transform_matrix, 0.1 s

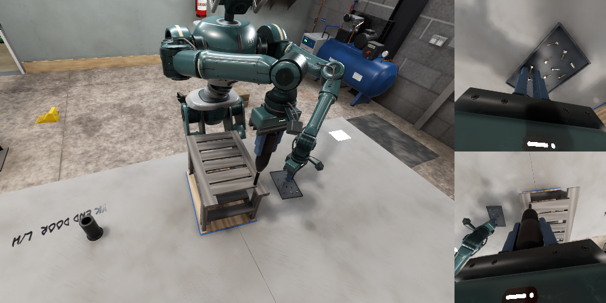R 590 -133 358, 1 -1 -100, 0 -100 1, 37. L 501 141 20, 1 1 -100, 30 -95 -1, 12. Base. Camera 914 -435 735, -63 36 -69, 41 90 10
right matrix: 1.000 0.002 0.006 0.590 0.002 -1.000 -0.007 -0.133 0.005 0.007 -1.000 0.358; gripper: 0.037
left matrix: 0.955 0.297 0.006 0.501 0.297 -0.955 0.009 0.141 0.008 -0.007 -1.000 0.020; gripper: 0.012
base: 0.000 0.000 0.000

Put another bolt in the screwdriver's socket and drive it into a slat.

right matrix: 1.000 0.003 0.001 0.591 0.003 -1.000 -0.003 -0.133 0.001 0.003 -1.000 0.354; gripper: 0.000
left matrix: 0.955 0.297 0.007 0.502 0.296 -0.955 0.009 0.142 0.010 -0.007 -1.000 0.018
